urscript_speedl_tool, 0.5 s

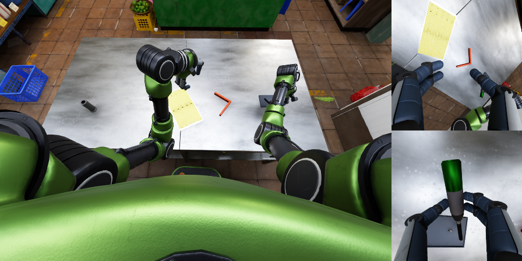R 493 737 432, -8 93 -37, -97 -16 -20, 23, tips 0 -21 145, 12 18 146, -12 19 146. L -16 448 402, 15 93 35, 71 -34 61, 50, tips 0 34 145, 12 -33 146, -12 -33 146. Base. Camera 1577, 0 93 36, 100 0 0

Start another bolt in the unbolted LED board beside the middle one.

speedl(in_tool([-0.014, -0.009, 0.011, 0.12, 0.16, -0.07]), a=5) # right
rq_move(239) # right
set_thumb([0.000, 0.000, 0.000]) # right
set_index([0.000, 0.000, 0.000]) # right
set_middle([0.000, 0.000, 0.000]) # right
speedl(in_tool([0.000, 0.000, 0.000, 0.00, 0.00, 0.00]), a=5) # left
rq_move(154) # left
set_thumb([0.000, 0.000, 0.000]) # left
set_index([0.000, 0.000, 0.000]) # left
set_middle([0.000, 0.000, 0.000]) # left
set_base([0.000, 0.000, 0.000])
